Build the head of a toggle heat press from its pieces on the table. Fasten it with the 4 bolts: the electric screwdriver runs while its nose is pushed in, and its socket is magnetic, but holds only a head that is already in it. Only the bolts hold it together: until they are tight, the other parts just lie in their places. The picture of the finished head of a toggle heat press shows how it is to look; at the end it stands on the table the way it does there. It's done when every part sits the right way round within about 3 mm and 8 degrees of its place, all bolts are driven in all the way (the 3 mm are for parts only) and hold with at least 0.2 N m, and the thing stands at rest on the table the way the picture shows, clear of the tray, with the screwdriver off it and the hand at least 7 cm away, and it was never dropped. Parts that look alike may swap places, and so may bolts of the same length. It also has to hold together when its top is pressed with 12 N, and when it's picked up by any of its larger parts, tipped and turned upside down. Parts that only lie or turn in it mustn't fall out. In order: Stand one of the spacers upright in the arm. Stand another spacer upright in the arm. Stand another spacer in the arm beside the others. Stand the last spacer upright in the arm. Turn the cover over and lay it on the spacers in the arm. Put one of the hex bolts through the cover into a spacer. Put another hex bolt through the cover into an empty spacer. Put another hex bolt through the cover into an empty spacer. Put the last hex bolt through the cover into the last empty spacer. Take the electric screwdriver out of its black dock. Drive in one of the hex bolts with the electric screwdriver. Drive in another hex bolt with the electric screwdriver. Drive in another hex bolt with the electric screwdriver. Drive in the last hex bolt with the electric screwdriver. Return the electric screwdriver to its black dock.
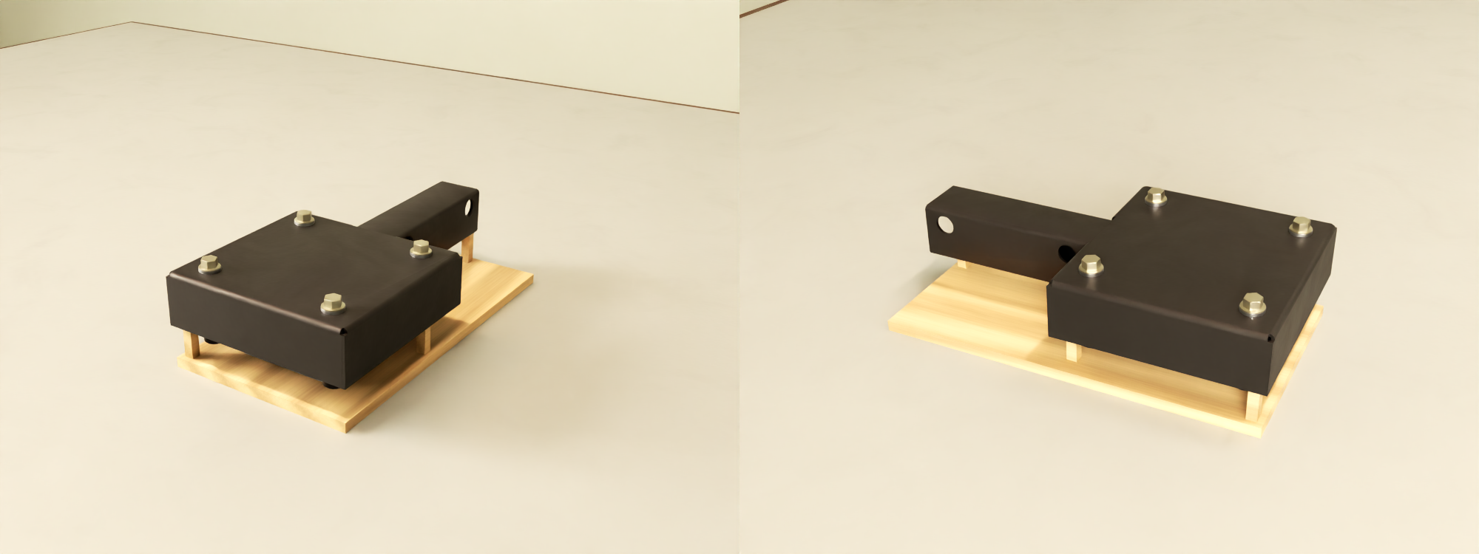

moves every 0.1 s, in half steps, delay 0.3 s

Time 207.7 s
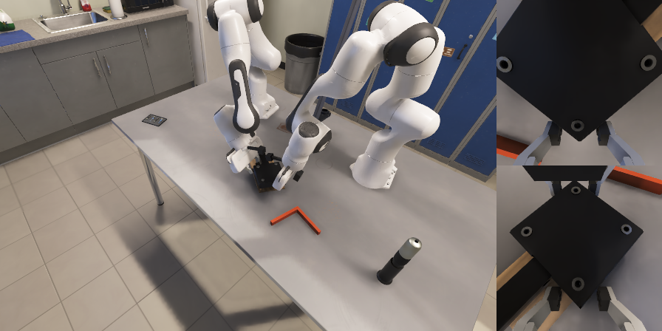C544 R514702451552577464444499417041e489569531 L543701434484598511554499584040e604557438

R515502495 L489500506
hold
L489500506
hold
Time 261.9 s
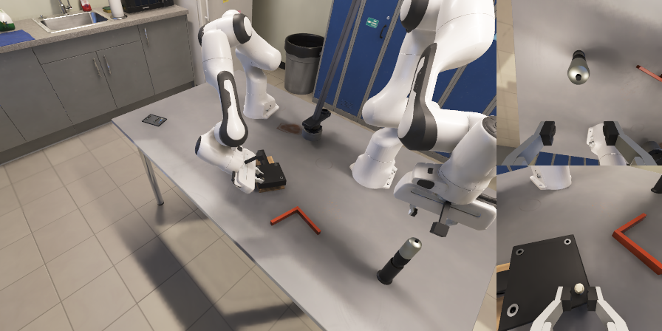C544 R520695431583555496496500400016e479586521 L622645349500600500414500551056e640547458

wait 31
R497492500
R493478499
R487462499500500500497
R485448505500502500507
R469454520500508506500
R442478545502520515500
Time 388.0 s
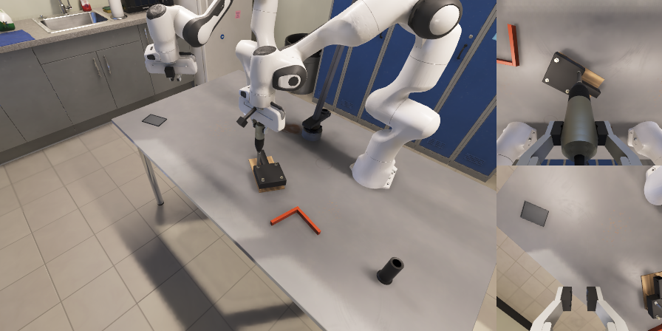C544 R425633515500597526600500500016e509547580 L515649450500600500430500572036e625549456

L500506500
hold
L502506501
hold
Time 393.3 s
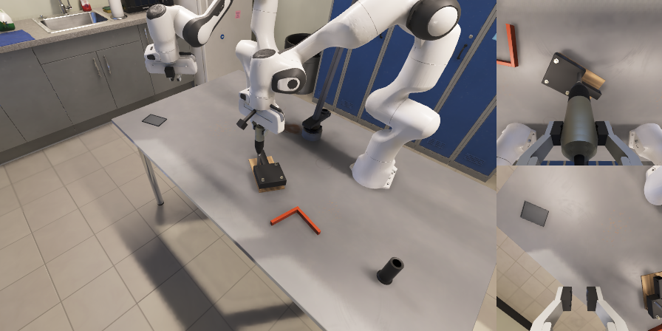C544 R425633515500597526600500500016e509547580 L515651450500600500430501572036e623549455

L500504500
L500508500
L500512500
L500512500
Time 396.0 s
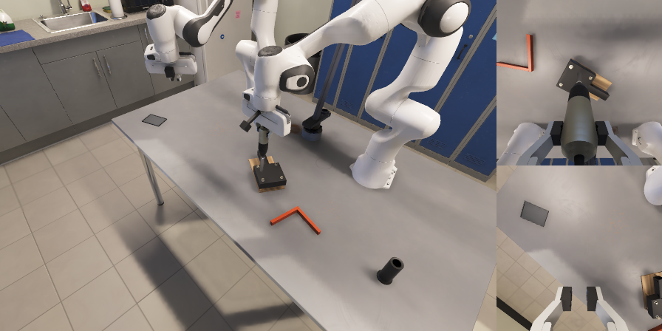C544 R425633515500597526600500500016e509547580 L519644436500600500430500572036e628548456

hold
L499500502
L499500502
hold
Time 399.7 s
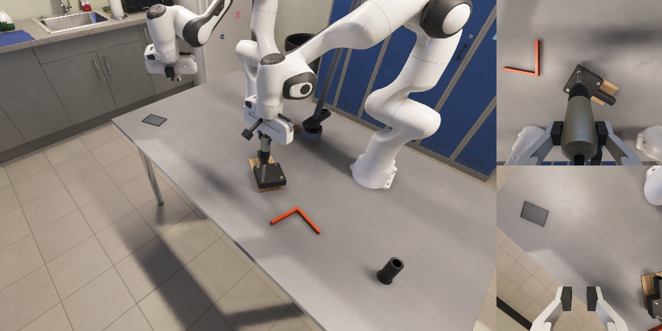C544 R425633515500597526600500500016e509547580 L520647431500600500430500572036e627548455

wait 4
L500500500
L500502500
L500506500
L500506500
L500506500
L503508500
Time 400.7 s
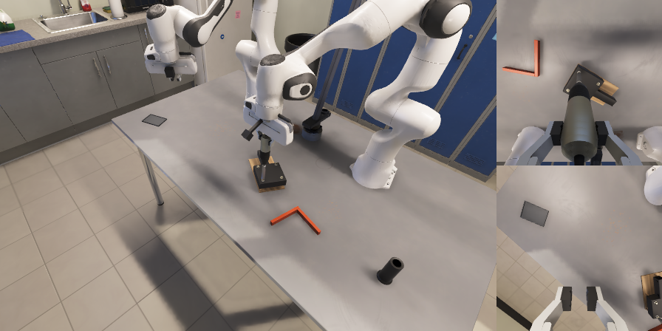C544 R425633515500597526600500500016e509547580 L520648431500600500430500572036e627548455

hold
L502506501
L500508500
L500504500
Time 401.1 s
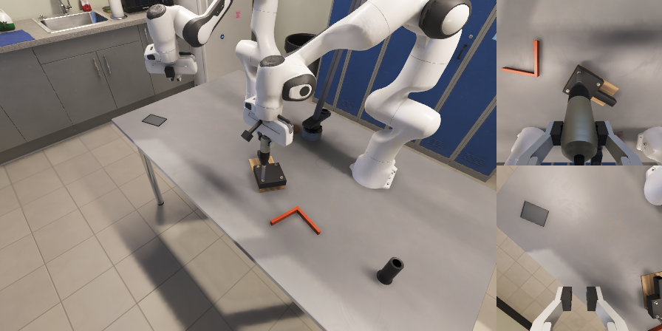C544 R425633515500597526600500500016e509547580 L520649431500600500430500572036e627548454

L500504500
L500506500
L500506500
L501506498
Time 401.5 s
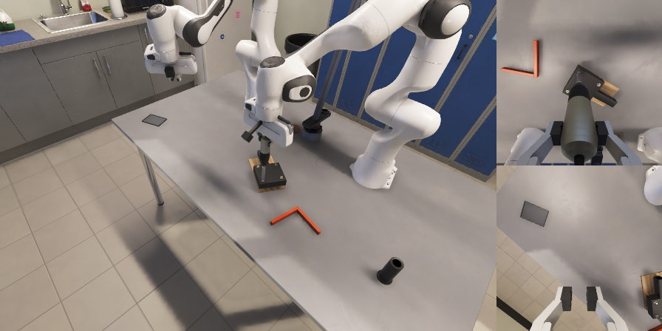C544 R425633515500597526600500500016e509547580 L520649431500600500430500572036e626548454

hold
L502506501
hold
hold
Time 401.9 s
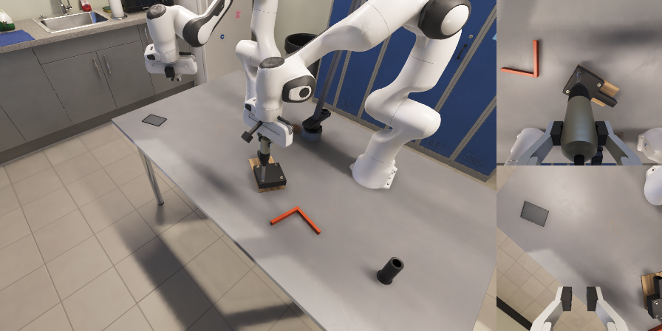C544 R425633515500597526600500500016e509547580 L520650430500600500430500572036e626548454

hold
hold
L501506498
L501508498
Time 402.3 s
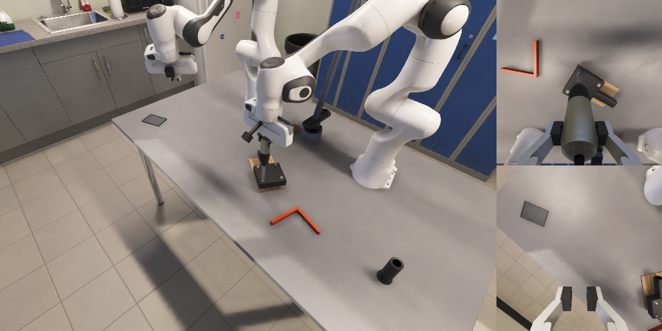C544 R425633515500597526600500500016e509547580 L520650431500600500430500572036e626548454

hold
hold
hold
L502506501
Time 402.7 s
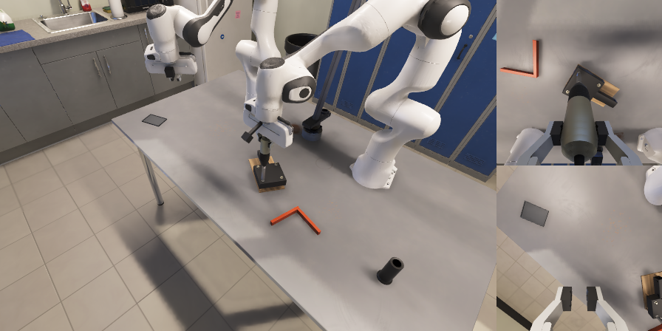C544 R425633515500597526600500500016e509547580 L520650430500600500430500572036e626548454

L502508501
hold
hold
hold
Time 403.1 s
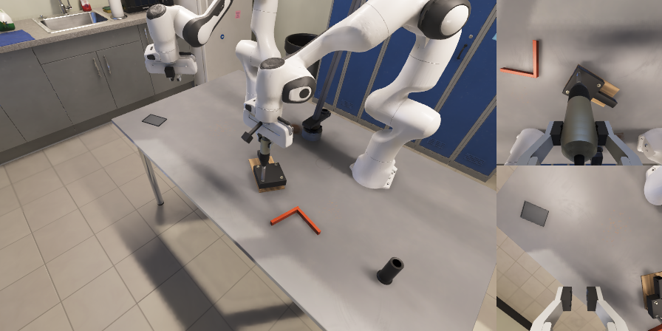C544 R425633515500597526600500500016e509547580 L520650431500600500430500572036e626548454

hold
L501508498
hold
L503508500
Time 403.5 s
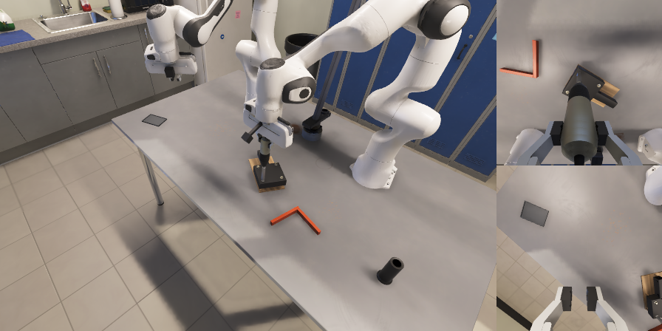C544 R425633515500597526600500500016e509547580 L520650431500600500430500572036e626548454

L502508501
hold
hold
L503508500
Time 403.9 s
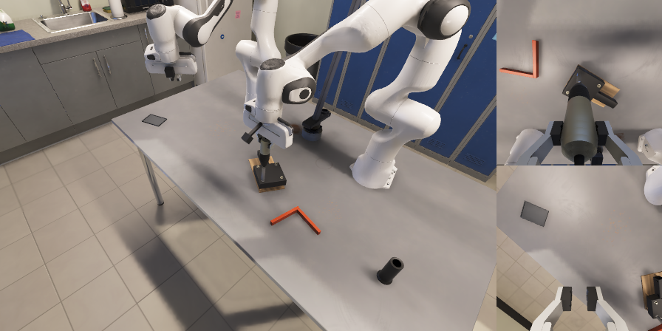C544 R425633515500597526600500500016e509547580 L520651430500600500430500572036e626548454

hold
hold
L502508501
hold
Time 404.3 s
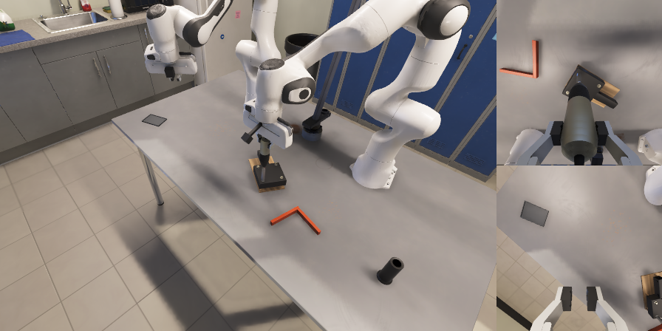C544 R425633515500597526600500500016e509547580 L520651430500600499430500572036e626548453

hold
hold
L503508500
hold
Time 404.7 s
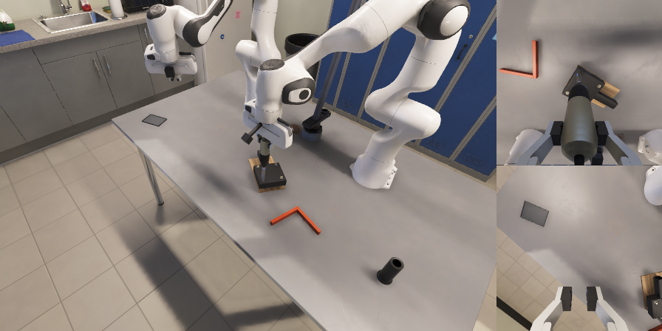C544 R425633515500597526600500500016e509547580 L520651430500600499430500572036e626549453

hold
L502508501
hold
hold
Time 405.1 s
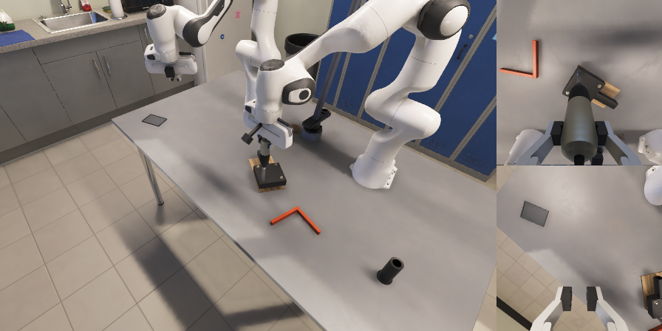C544 R425633515500597526600500500016e509547580 L520652430500600499430500571036e626549453

hold
hold
hold
L502510501
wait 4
L502502501
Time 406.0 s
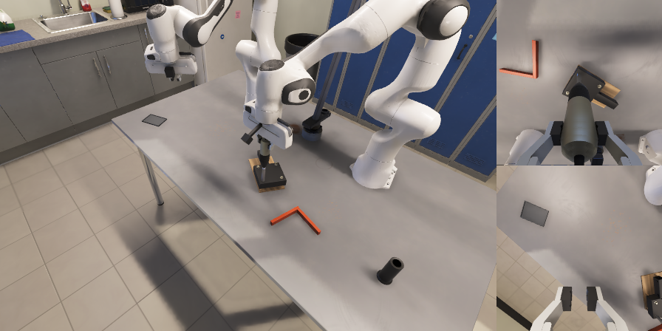C544 R425633515500597526600500500016e509547580 L520652430500600499430500572036e625549453

L503494503
L503482503
L503470500
L509460514
L521468537
L535482563
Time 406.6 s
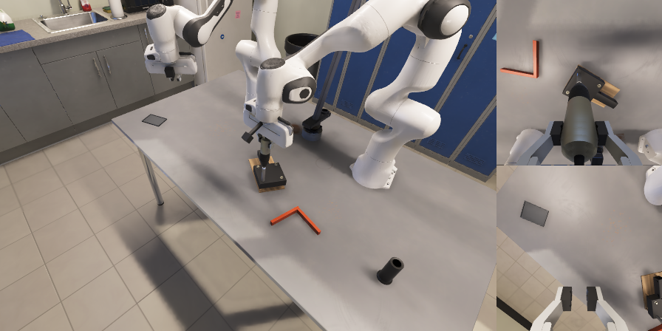C544 R425633515500597526600500500016e509547580 L520650431499600499430500572036e626548454

L548494579
L551498582
L546500575
L533502553
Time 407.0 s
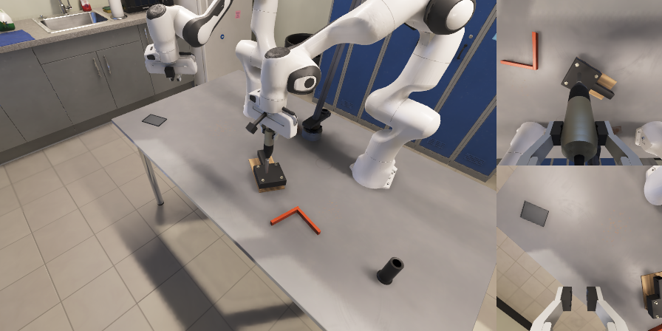C544 R425633515500597526600500500016e509547580 L525645438500600500430500571036e633548460

L520508528
L509510511
hold
L501500498
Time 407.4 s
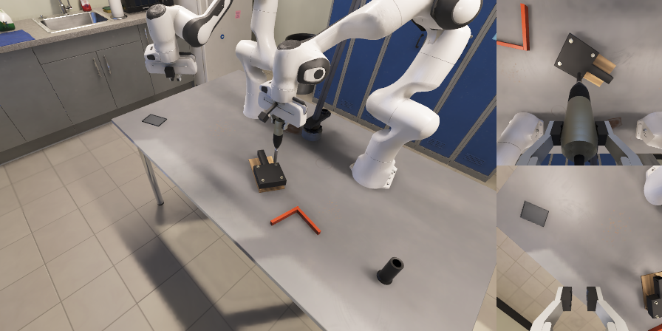C544 R425633515500597526600500500016e509547580 L534645453500600499430500572036e644549468

hold
hold
hold
hold
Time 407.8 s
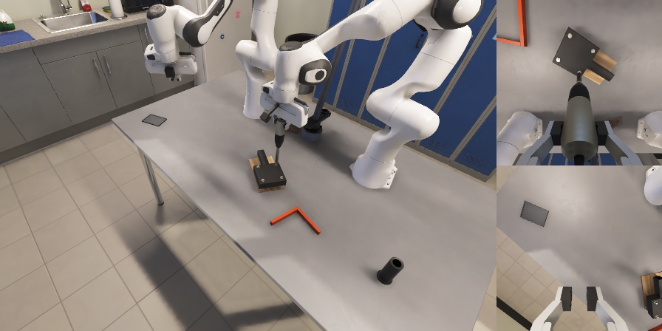C544 R425633515500597526600500500016e509547580 L535647454500600500430500572036e645549469

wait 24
L497500500
L494500500
L497500500
L500500500
L500500500
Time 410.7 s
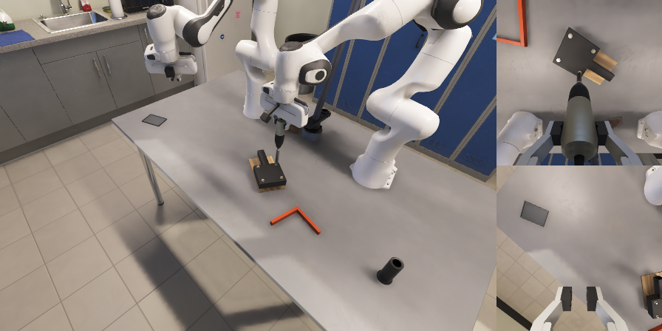C544 R425633515500597526600500500016e509547580 L535647454500600500430500572036e645549469

hold
hold
L500498500
hold
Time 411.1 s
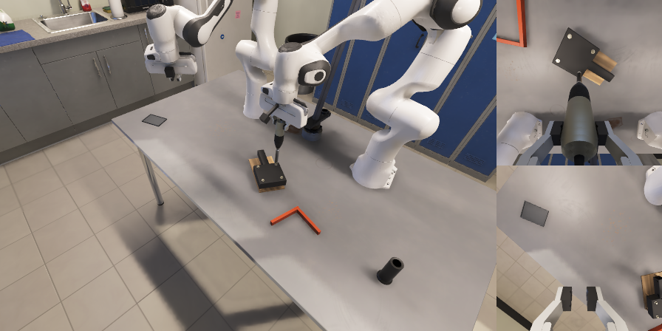C544 R425633515500597526600500500016e509547580 L535647454500600500430500572036e644549468

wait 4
L500500500
L500504500
L500508500
L500510500
L500512500
hold
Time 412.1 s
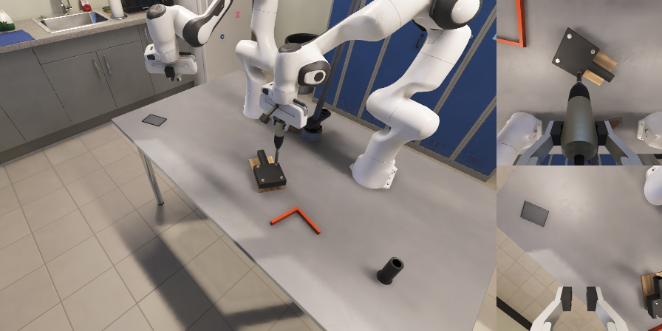C544 R425633515500597526600500500016e509547580 L535648454500600500430500572036e643549468

hold
hold
hold
hold
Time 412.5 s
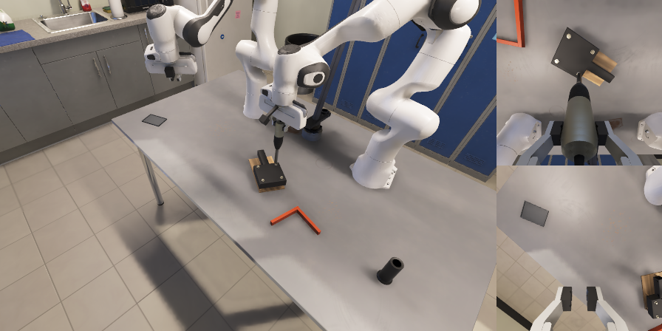C544 R425633515500597526600500500016e509547580 L534649454500600500430500572036e643548468

L500504500
L500508500
hold
hold
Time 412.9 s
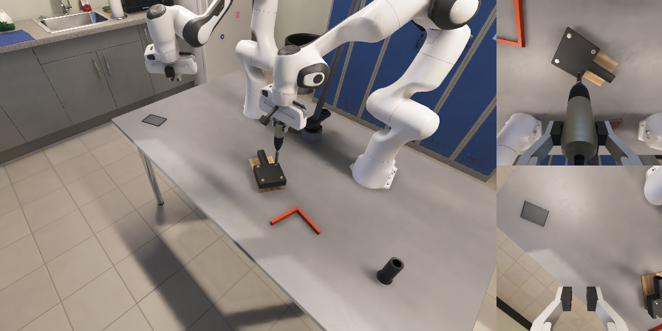C544 R425633515500597526600500500016e509547580 L535649454500600500430500572036e642548468

hold
hold
hold
hold
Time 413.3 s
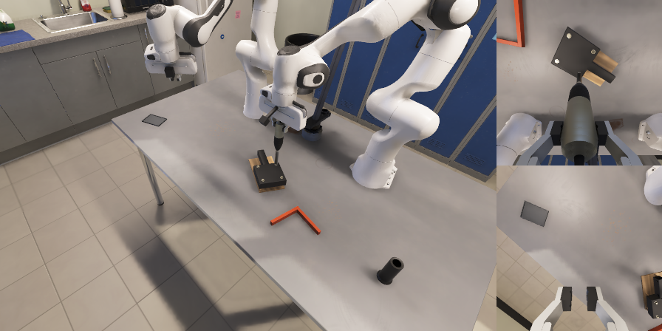C544 R425633515500597526600500500016e509547580 L534650454500600500430500572036e642548467

hold
Le498498490
L503506500
hold
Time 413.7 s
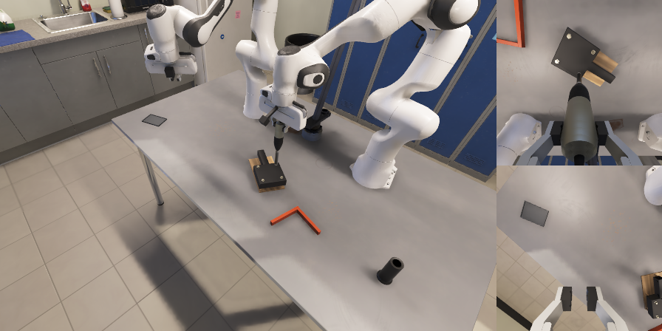C544 R425633515500597526600500500016e509547580 L534650454500600499430500572036e642548468

L502506501
L500506500
hold
L500506500
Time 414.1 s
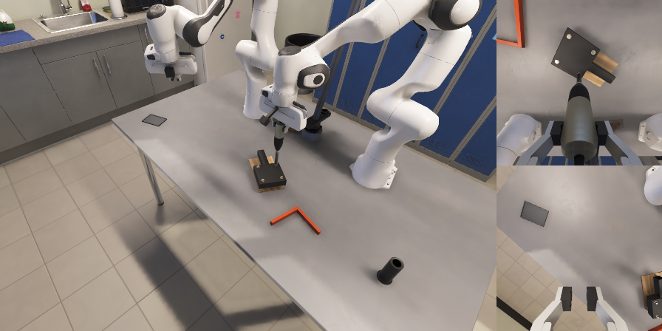C544 R425633515500597526600500500016e509547580 L535650454500600499430500572036e642548467

L502506501
hold
L502506501
hold
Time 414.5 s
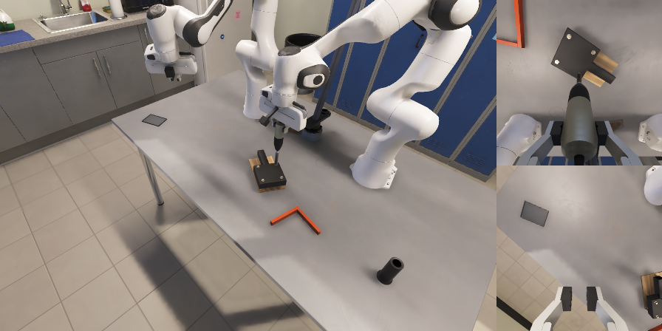C544 R425633515500597526600500500016e509547580 L534650454500600499430500572036e642548466

L500506500
L503508500
hold
hold
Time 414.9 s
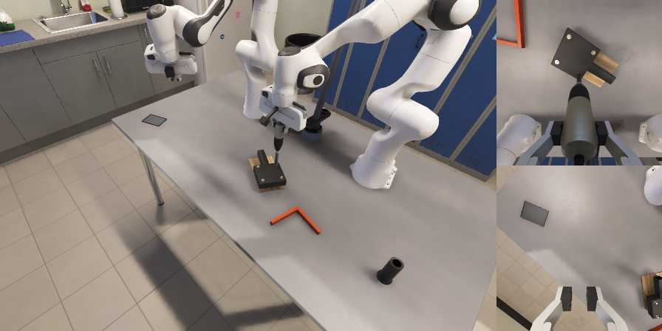C544 R425633515500597526600500500016e509547580 L534651454500600499430501572036e642548466

hold
L500506500
hold
L502508501
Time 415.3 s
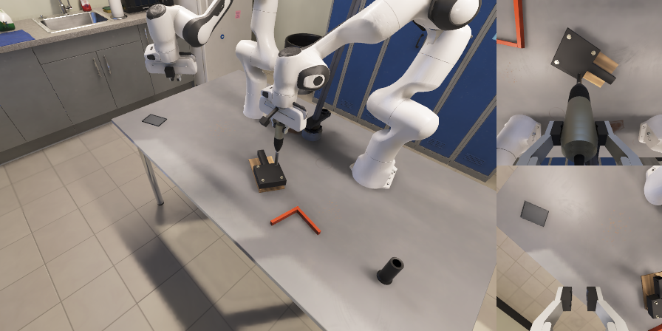C544 R425633515500597526600500500016e509547580 L535651454499600499430500572036e642548466

hold
hold
L502506501
L502508501
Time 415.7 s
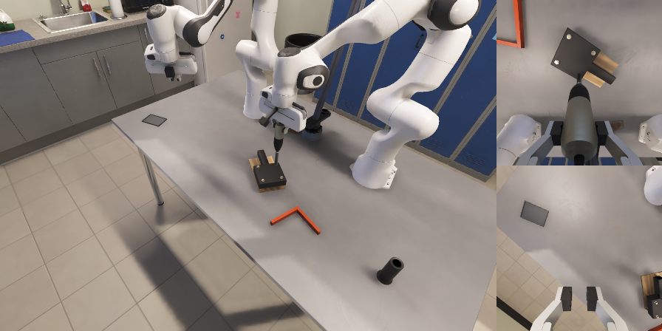C544 R425633515500597526600500500016e509547580 L534651454500600499430500572036e642548466

L502508501
L503508500
L503508500
hold
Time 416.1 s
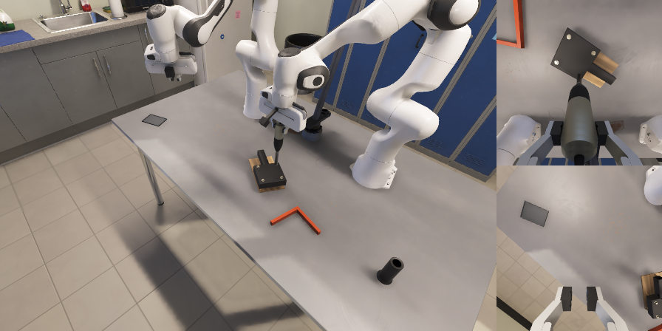C544 R425633515500597526600500500016e509547580 L534651454500600499430501572036e642548466

hold
L502508501
hold
hold
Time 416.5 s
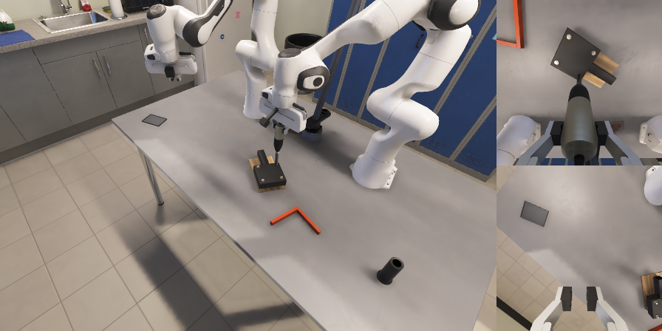C544 R425633515500597526600500500016e509547580 L534652454499600499430500572036e642548466

hold
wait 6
Le496498483
L502502501
L502492501
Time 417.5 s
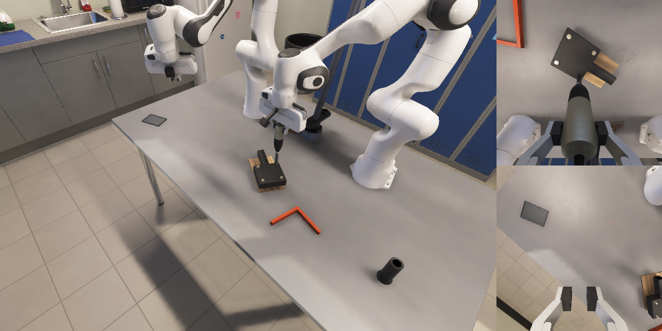C544 R425633515500597526600500500016e509547580 L534652454500600499430500572036e641548466

L500480500
L498470499
L478466494
L445478487
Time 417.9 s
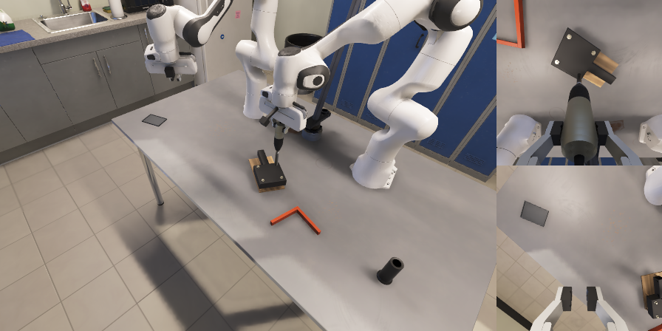C544 R425633515500597526600500500016e509547580 L535651454499600499430500572036e642548465

L424492481
L419498480
L434502484
R500500500 L458508490
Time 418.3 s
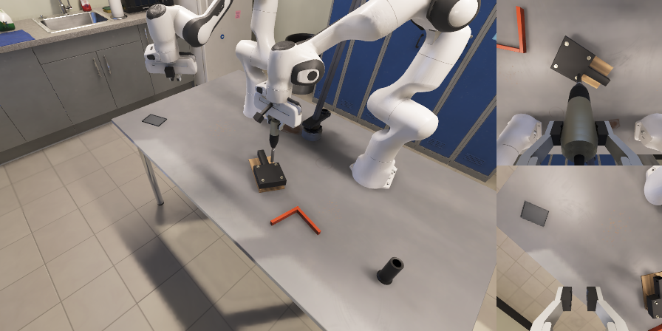C544 R425633515500597526600500500016e509547580 L527646452500600500430501572036e639548463

L481508497
hold
L500500500
L502500501
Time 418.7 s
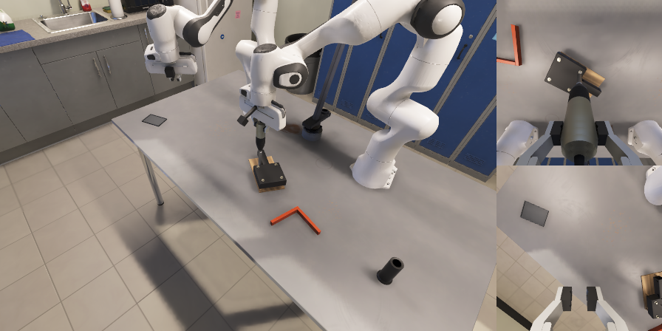C544 R425633515500597526600500500016e509547580 L516647449500600500430500572036e626549456

hold
hold
hold
hold
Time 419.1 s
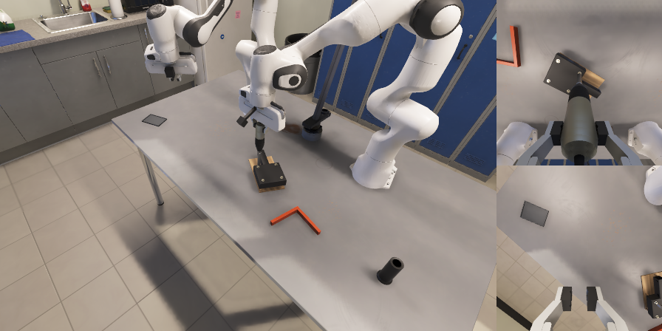C544 R425633515500597526600500500016e509547580 L516648449500600500430500572036e625549455

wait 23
L500498500499500502500
L500498500497500503500
L499498502497500503500
L499500502
L499500502
L499500502
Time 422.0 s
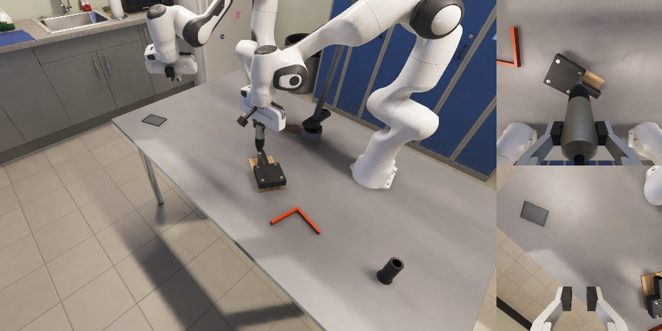C544 R425633515500597526600500500016e509547580 L516648449499600499430500572036e626549455

hold
hold
hold
hold
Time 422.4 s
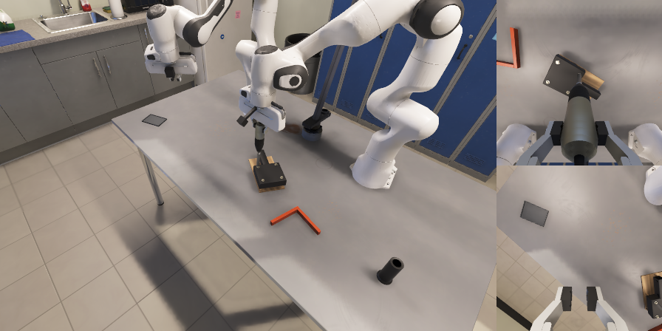C544 R425633515500597526600500500016e509547580 L515648450498600498430500572036e625549455

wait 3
L502498501
hold
L500500503
hold
hold
L500500500
hold
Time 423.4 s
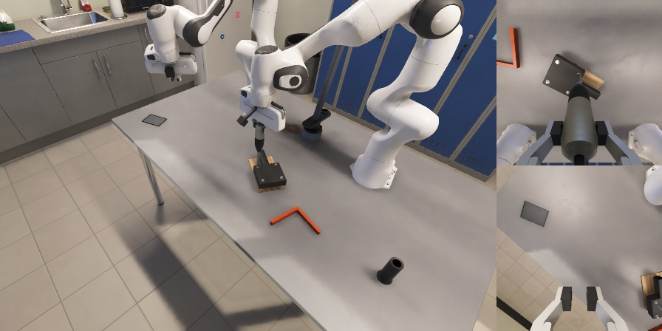C544 R425633515500597526600500500016e509547580 L515649450498600498430500572036e625549455

hold
hold
hold
hold
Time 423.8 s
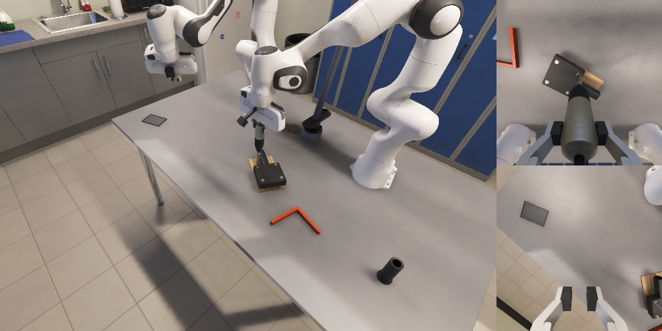C544 R425633515500597526600500500016e509547580 L515649450498600498430500572036e625549455

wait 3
L500502500
L500508500
L500512500
L500512500
hold
hold
